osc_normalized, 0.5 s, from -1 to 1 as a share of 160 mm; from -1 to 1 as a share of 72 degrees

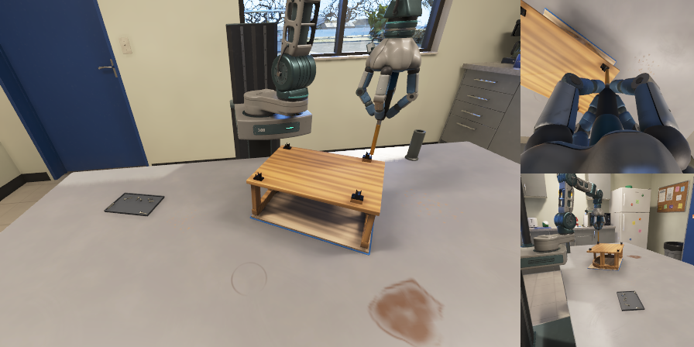R 485 248 275, 0 0 -100, 70 72 0, 19, tips 0 -19 155, 19 0 155, 0 19 155, -19 0 155. Base. Camera 1024 -125 448, -86 10 -51, 14 99 -4

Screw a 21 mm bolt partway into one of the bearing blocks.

[-0.005, -0.012, -0.004, 0.000, 0.000, 0.000, 0.95, 0.000, 0.000, 0.000, 0.000, 0.000, 0.000, 0.000, 0.000, 0.000, 0.000, 0.000, 0.000, 0.000, 0.000, 0.000]
